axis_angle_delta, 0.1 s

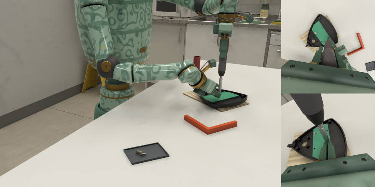R 514 -36 48, 41 70 -59, 86 -50 0, 3. L 521 -25 217, 0 1 -100, 22 -98 -1, 34. Base. Camera 777 -1150 455, -46 82 -34, 87 49 0

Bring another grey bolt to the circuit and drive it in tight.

right position: 0.0 0.0 0.0; rotation: 0.43 -0.39 0.81 0.2; gripper: 0.0
left position: 0.0 -0.1 0.1; rotation: -1.00 0.05 -0.05 0.9; gripper: 2.4
base: 0.0 0.0 0.0
